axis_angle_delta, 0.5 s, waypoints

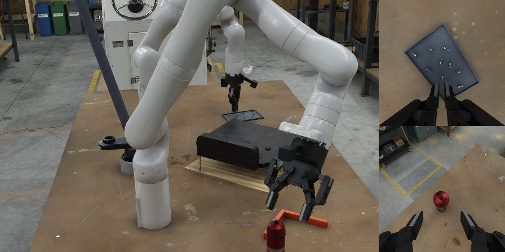R 344 -690 236, -42 -39 -82, -68 73 0, 70. L 402 417 47, 0 0 -100, -37 -93 0, 10. Camera 100 -1606 814, 5 92 -38, 100 -7 -4

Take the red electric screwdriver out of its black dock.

right position: -0.8 -0.9 -1.9
left position: 0.0 0.0 -0.8; rotation: 0.01 -0.11 -0.99 0.5; gripper: 1.0
